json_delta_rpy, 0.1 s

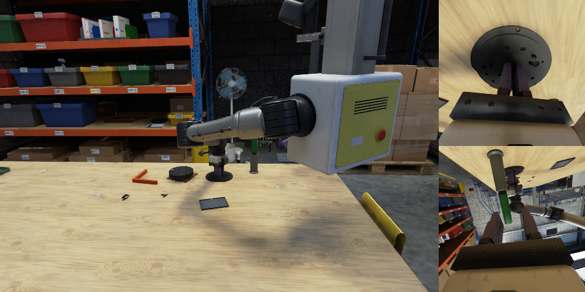R 433 -170 166, 38 82 -43, -91 42 0, 38. L 577 129 20, 0 -1 -100, 37 -93 1, 8. Base. Camera -554 770 583, 83 -47 -31, -50 -86 -3

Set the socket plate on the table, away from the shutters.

{"left": {"grip": 0.21}}
